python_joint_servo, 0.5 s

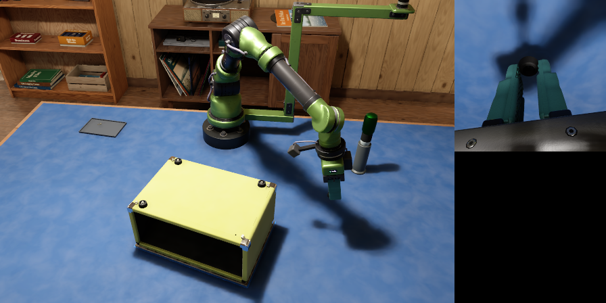R joints -16 37 31 85 -27 64 -62, 387 333 125, 0 21 -98, -100 0 0, 20. Camera 1140 166 814, -78 -11 -61, -13 99 -1
arm.servo_j([-0.273, 0.641, 0.536, 1.479, -0.477, 1.118, -1.087])
arm.gripper.move(0.020)

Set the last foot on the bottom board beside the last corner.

arm.servo_j([-0.107, 0.638, 0.469, 1.325, -0.477, 1.290, -1.203])
arm.gripper.move(0.017)
